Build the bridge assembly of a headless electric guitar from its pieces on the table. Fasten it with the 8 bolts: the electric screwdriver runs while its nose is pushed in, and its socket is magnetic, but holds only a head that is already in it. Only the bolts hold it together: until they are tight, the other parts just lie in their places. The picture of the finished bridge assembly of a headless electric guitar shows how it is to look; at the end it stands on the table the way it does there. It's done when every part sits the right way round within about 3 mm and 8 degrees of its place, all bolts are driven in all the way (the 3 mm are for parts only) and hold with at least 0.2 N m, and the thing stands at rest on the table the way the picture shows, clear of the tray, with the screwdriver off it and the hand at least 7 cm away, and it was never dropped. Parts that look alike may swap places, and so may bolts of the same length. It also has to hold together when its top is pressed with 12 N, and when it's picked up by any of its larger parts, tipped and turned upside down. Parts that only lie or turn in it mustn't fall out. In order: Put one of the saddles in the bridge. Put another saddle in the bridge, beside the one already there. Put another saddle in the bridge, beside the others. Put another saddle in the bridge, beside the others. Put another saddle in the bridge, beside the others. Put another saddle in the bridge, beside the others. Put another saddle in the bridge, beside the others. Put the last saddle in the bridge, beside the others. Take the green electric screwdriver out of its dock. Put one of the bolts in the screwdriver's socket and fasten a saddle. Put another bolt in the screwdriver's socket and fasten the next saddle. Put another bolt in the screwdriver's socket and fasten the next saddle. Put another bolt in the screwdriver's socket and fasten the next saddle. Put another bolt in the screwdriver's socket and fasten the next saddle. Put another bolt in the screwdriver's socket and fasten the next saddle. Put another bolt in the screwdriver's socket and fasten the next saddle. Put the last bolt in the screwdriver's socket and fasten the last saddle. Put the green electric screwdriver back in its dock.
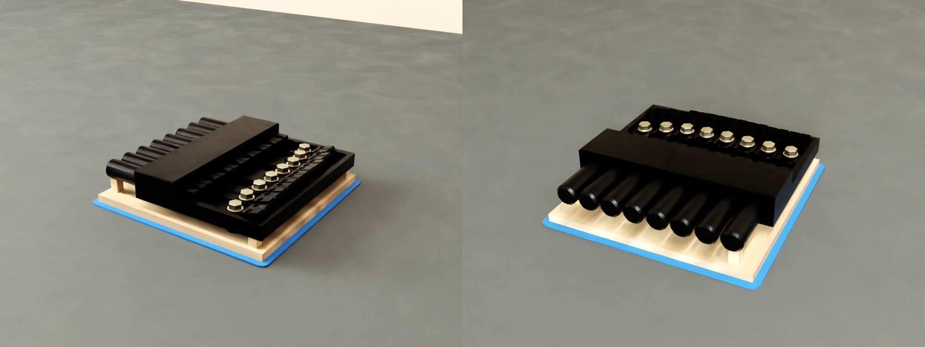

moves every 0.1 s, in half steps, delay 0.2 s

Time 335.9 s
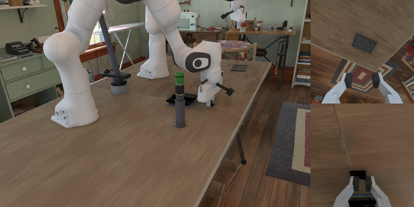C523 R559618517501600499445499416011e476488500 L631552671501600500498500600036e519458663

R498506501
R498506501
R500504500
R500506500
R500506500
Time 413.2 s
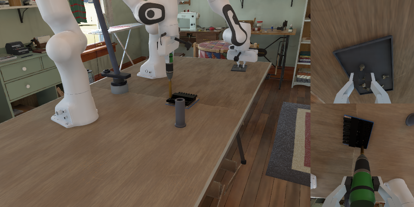C523 R514569538500600500464500407035e416456511 L642617669500600500423500563011e562484655

R500502500
R500502500
R500504500
hold
hold
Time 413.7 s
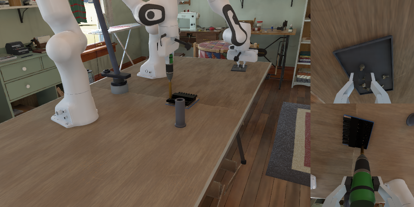C523 R514570538500600500464500407035e417457511 L642617669500600500423500563011e562484655

R500500500
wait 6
R500504500
R500506500
R500508500
R500510500
hold
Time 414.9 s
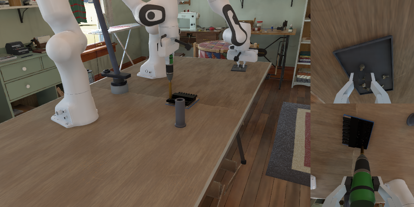C523 R514570538500600500464500407035e418457511 L642617669500600500423500563011e562484655

hold
hold
hold
hold
R498508501
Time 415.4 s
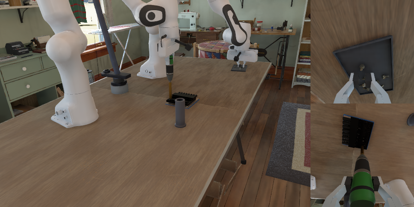C523 R514571538500600500464500407035e418457511 L642617669500600500423500563011e562484655

hold
hold
hold
hold
hold
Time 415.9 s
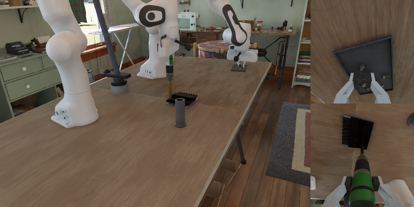C523 R514571538500600500464500407035e418457511 L642617669500600500423500563011e562484655

R500508500
hold
hold
hold
hold
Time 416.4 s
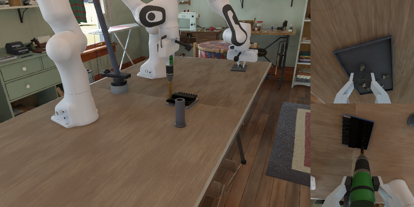C523 R514571538500600500464500407035e418457511 L642617669500600500423500563011e562484655

hold
hold
R497508499
hold
hold
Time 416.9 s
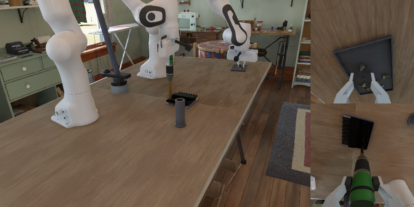C523 R514572538500600500464500407035e418457511 L642617669500600500423500563011e562484655

R500506500
hold
hold
hold
hold
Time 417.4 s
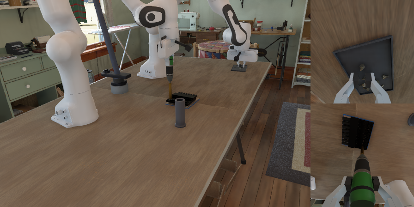C523 R514572538500600500464500407035e418457511 L642617669500600500423500563011e562484655

R500506500
hold
hold
hold
R500502500
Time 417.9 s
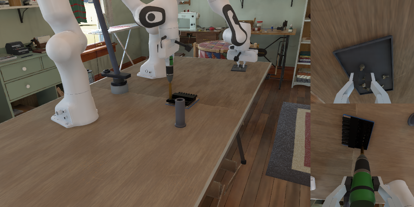C523 R514572538500600500464500407035e419457511 L642617669500600500423500563011e562484655

R500500500
R500498500
R498498501
hold
R500500500
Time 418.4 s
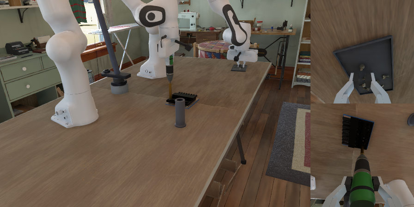C523 R514571538500600500464500407035e418457511 L642617669500600500423500563011e562484655

hold
hold
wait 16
L500502500
R500496500 L502506499
R500492500 L503508501
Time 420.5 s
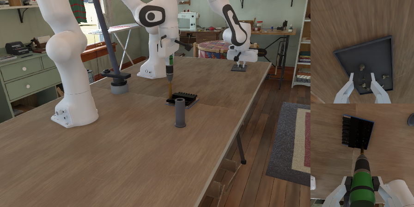C523 R514571538500600500464500407035e418457511 L642617669500600500423500563011e562484655

R500486500 L503508501
R500482500 L501508502
R502484499 L500506500
R502486499 L501504502
R501482502 L502502499
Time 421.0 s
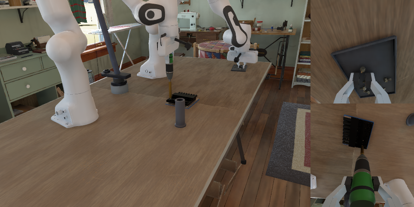C523 R514569538500600500464500407035e416456511 L643620669500600500423500563011e563486655

R499478503 L500502500
R499474503 L500502500
R500474500e484500508
R500476500 L500502500
R502484499
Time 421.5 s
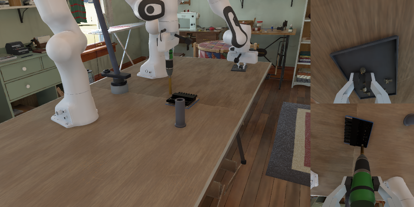C523 R514563538500600500464500407035e412456512 L643620669500600500423500563011e563486655

R500490500
R500496500
hold
L500500500500500500489
hold
hold
